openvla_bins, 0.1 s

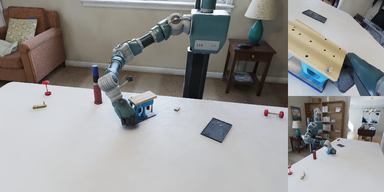R -64 128 1079, 9 77 63, 64 45 -63, 0, tips 17 37 106, 18 58 108, 6 43 74, -10 40 66, -21 39 60. Base. Camera 662, 1 -86 -51

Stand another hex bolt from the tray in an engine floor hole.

128 128 128 128 128 128 0 128 128 128 128 128 128 128 128 128 128 128 128 128 128 128 128 128 128
